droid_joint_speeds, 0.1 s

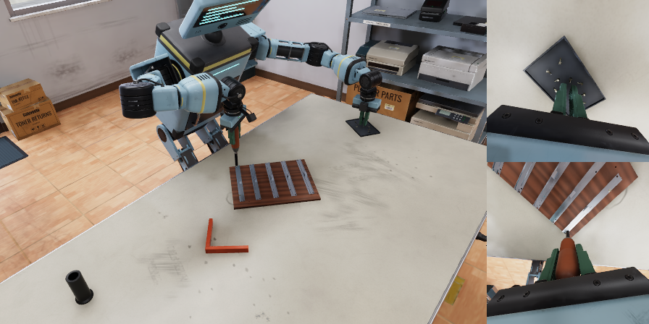R joints 141 47 -108 129 108 -75 63, 370 -164 168, -11 9 -99, 24 -96 -11, 31. L joints 101 53 -77 68 80 -84 -69, 586 454 28, -1 1 -100, 99 11 -1, 8. Torso joints 372. Base. Camera 1162 -928 851, -57 58 -59, 74 67 -5

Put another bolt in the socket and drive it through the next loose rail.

[0.00, 0.00, 0.00, 0.00, 0.00, 0.00, 0.00, 1.00, 0.00, 0.00, 0.00, 0.00, 0.00, 0.00, 0.00, 0.92, 0.000, 0.000, 0.000, 0.00]
